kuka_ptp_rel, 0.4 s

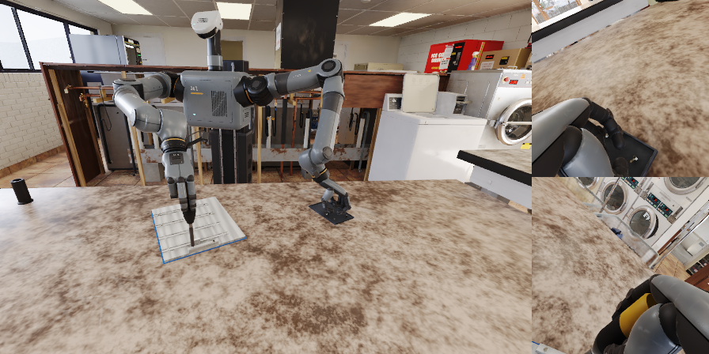R joints 87 15 -79 52 -104 46 -154, 639 183 927, 2 4 -100, 83 56 4, 27, tips 17 27 123, 26 70 125, 6 70 124, -14 42 56. L joints 36 109 -84 108 -131 53 -30, 326 581 780, 26 2 -97, 25 -97 5, 1, tips 17 -34 108, 25 -59 109, 6 -44 74, -13 -40 67. Torso joints 636. Base. Camera 1150 526 1245, -90 -23 -38, -26 97 2

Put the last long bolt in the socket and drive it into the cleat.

R: PTP_REL {A1 -0.27, A2 -0.36, A3 -0.10, A4 -0.52, A5 -0.06, A6 -0.31, A7 -0.20}
R: GRIP(11.3)
L: PTP_REL {A1 0.00, A2 -0.06, A3 -0.01, A4 -0.08, A5 0.01, A6 -0.01, A7 -0.03}
L: GRIP(0.9)
